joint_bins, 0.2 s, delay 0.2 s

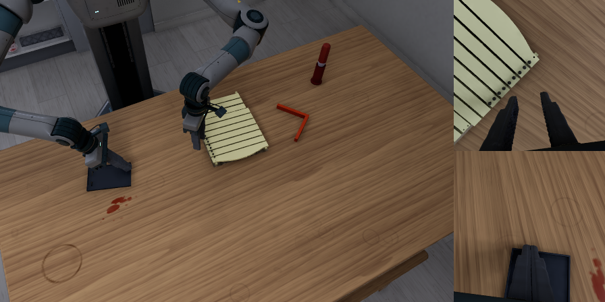R joints 55 49 -71 106 -103 59 159, 596 -173 22, 16 48 -86, 95 -33 0, 0. L joints 75 21 -79 86 -105 94 109, 657 78 96, 1 0 -100, 72 -69 0, 36. Torso joints 687. Base. Camera 1363 -197 1133, -50 27 -82, 46 89 2

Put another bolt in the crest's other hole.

128 128 128 128 128 128 128 9 126 124 130 142 127 134 169 72 128 128 128 128
